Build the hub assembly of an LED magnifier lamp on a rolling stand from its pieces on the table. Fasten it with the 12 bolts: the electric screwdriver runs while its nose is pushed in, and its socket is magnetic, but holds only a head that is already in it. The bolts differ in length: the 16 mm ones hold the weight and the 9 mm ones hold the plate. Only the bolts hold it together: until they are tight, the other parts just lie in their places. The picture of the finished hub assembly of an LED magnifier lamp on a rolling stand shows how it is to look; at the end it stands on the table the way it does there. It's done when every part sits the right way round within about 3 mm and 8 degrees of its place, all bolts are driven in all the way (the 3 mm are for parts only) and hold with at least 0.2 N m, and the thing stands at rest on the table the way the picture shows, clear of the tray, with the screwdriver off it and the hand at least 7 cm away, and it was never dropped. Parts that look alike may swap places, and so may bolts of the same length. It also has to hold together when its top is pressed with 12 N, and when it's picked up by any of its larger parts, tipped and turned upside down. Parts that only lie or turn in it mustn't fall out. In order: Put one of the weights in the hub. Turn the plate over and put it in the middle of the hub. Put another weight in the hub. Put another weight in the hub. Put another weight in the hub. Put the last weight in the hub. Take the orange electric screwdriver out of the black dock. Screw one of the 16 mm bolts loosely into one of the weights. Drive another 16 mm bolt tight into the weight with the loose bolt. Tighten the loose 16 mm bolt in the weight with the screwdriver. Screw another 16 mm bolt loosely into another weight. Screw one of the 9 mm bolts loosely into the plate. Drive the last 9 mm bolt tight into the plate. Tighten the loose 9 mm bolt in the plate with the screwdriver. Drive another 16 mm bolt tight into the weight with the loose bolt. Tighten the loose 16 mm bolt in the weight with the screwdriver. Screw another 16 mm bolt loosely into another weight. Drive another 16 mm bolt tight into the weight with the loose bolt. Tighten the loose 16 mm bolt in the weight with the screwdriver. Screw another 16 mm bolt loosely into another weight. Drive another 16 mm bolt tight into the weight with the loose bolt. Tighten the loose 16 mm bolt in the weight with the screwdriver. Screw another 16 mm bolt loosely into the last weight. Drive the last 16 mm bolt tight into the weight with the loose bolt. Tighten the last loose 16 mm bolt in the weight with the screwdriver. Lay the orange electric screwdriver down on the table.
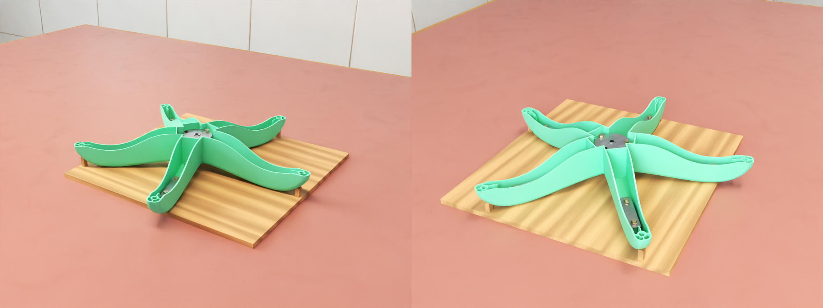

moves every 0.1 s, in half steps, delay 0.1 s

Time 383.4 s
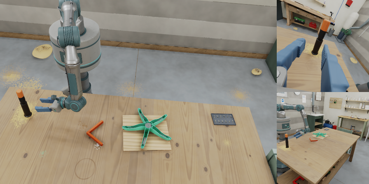C545 R368780507407525528527493596052e422676526

R450496506490524502500
R457496509492520502500
R463494509494514502500
R466496512496508502500
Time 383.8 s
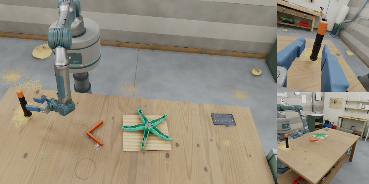C545 R359779508412526541542499591052e411678524

R470496512497504499500
R479496511
R489496505
R497498504
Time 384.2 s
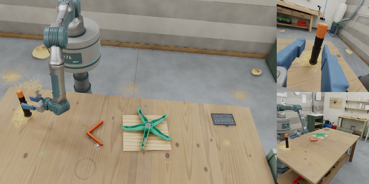C545 R352779510414527544546500589052e406677524

hold
hold
hold
hold
hold
hold
R499498503
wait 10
R499498503
R488502508
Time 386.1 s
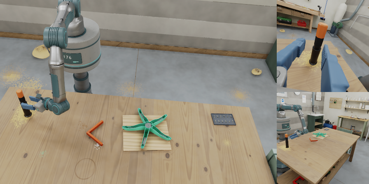C545 R352779510414527544546500589052e406677524

R477508516501500502500
R469512523
R471510522
R472504516
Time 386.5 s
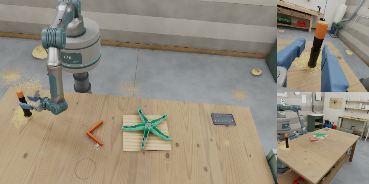C545 R348781513414526544546500589052e403678524

R476500515
R477498512
R477498512
R477498512
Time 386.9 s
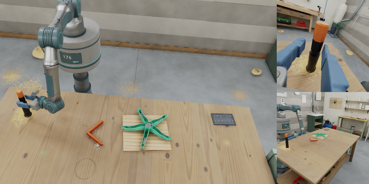C545 R343782515414526544546500589052e399677524

R480498513500500500486
R487496509
R495496503500500500482
R499498498
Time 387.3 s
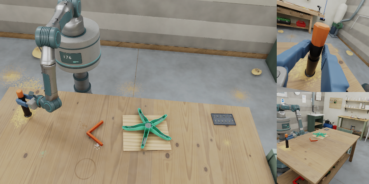C545 R339782517414526544545500589033e396677524

hold
hold
R501500502500500500490
R501500502500500500490
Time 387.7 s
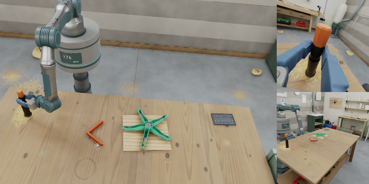C545 R338782516414526544546500589032e396677524

R501498502502500499490
R501492502
R501486502
R502480504
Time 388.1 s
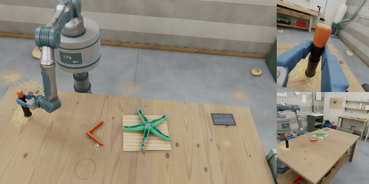C545 R338782516414526544546500589032e396677524

R501476502
R501474502
R501472502
R501464502
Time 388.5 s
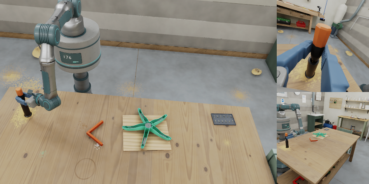C545 R339777516414526544546499589031e396673525

R501456502
R502446504
R499440503
R501432502
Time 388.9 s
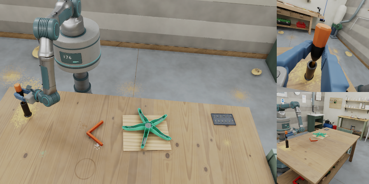C545 R339770517414526544545499589031e396665526

R499428503
R501422502
R499424503499502503500
R501448502
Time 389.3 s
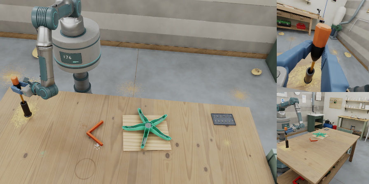C545 R338754517414526544545500589031e396653529

hold
R501496502
hold
hold
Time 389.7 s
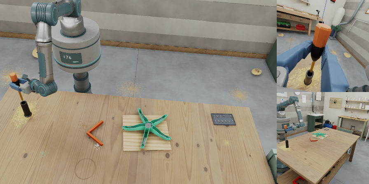C545 R338749516414525545546500589031e396648531

hold
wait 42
R501486502
R501464502502498499500
R501440502
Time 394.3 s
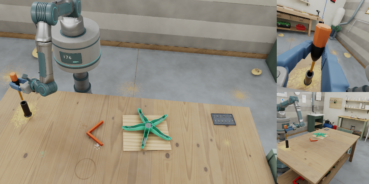C545 R338748517414525545546500589031e396648531

R504420503
R505410502501502502500
R503404501
R500404500
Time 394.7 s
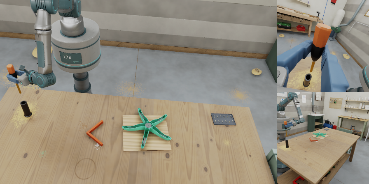C545 R339732517414525544546499589031e397636536

R500408500
R501414502
R501424502
R501432502498500501500
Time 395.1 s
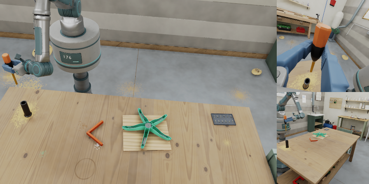C545 R339714516414525545546499589031e397623544

R500444500
R500456500498500501500
hold
R501490502
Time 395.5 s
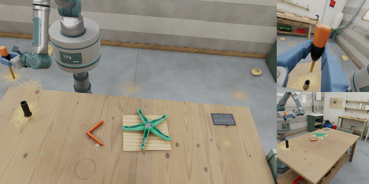C545 R339704516414526544546500589031e398616550

hold
hold
hold
B500501500
B500506500
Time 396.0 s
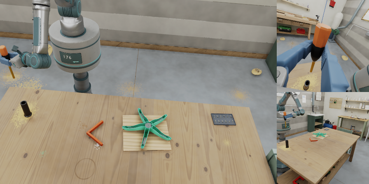C545 R339704516414525544546500589031e398616550

B500513500
B500521500
B501528500
B501536500
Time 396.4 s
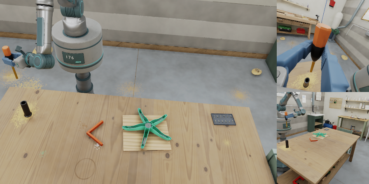C545 R345704515414525544546500589031e402616550

B501542500
B501548500
R502496504 B501554501
B501560501
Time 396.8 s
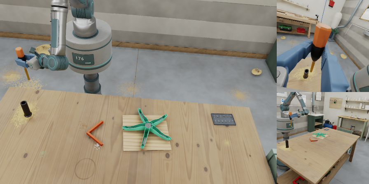C545 R363704514414525544546500589031e419616549

B501564500
B501568500
B501571500
B501574501
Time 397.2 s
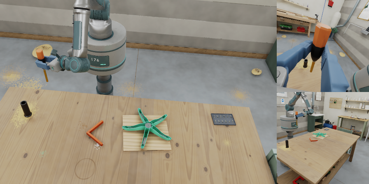C545 R390704512414525544546500589031e445616547

B501575501
B501576500
B501576500
B501575500
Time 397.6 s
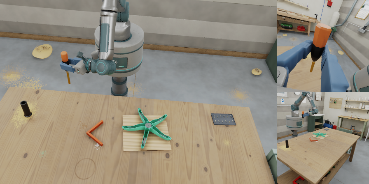C545 R421704510414525544546500589031e476616545

B501574501
B501571500
B501568500
B501564500
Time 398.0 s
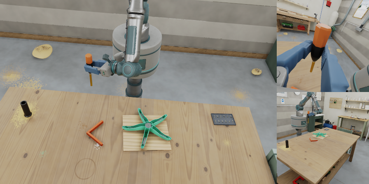C545 R448704508414525544545500589031e506616543

B501560501
B501555501
B501550500
B501544500
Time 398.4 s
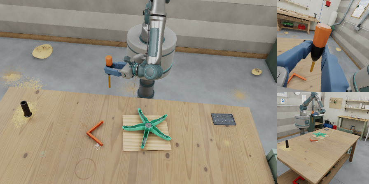C545 R476704506414525544545500589031e532616541

B501537500
B500529500
B500522500
B500514500
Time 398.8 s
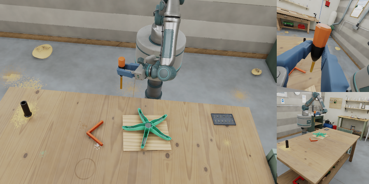C545 R490704505414525544545500589031e547616540

B500507500
hold
hold
hold
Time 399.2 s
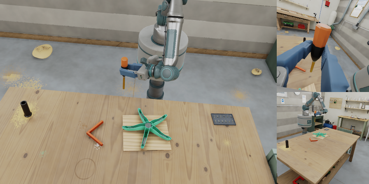C545 R493704505414525544545500589031e551616540

hold
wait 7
R501500502
R501508502
R501518502e500526496
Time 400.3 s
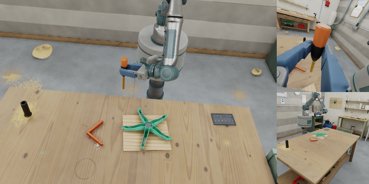C545 R492704505414525544545500589031e551616540

R502526504e500538500
R502534504e501546502
R502540504e499550498
R499550503e500560496
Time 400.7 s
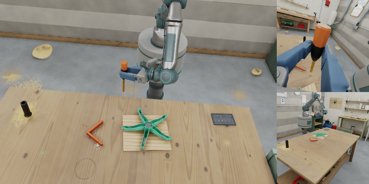C545 R493710505414525544545500589031e551622540

R499558503e498568496
R501564502e499574498
R501568502e501582502
R501572502e501588506
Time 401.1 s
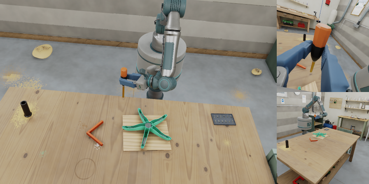C545 R492723505414525544545499589031e551634539

R501574502e500594513
R501576502e501600520
R501574502e502606526
R502574504e502610530
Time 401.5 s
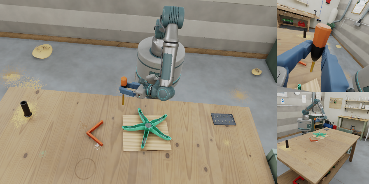C545 R492739505414525544545500589031e551647536

R502572504e502612539
R501568502e502612544
R501562502e502610548
R499556503e503608555
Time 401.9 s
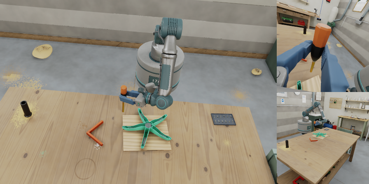C545 R493754505414525544545500589031e551661533

R500550504e502604557
R501542502e503598559
R501534502e503590559
R501524502e503580559
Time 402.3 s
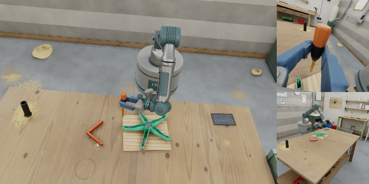C545 R492765505414525544545500589031e551672532

R502514504e502568557
R501504502e503556552
Re502546544
Re502536535
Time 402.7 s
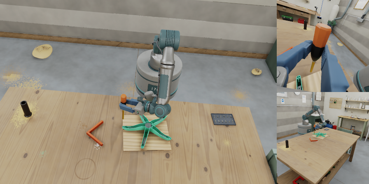C545 R493770505414525544545500589031e551678535

Re502530526
hold
hold
hold
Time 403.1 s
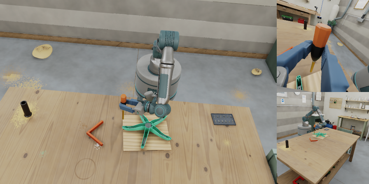C545 R492770505414525544545499589031e551682539

hold
R501498502
R499486498501494502500
R495472494502488504500
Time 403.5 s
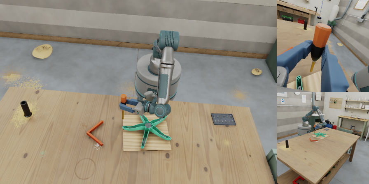C545 R492770505414525544545500589031e551681539

R491470486505480506500
R488476479506472508500
R487480473507466508500
R485480471509464508500
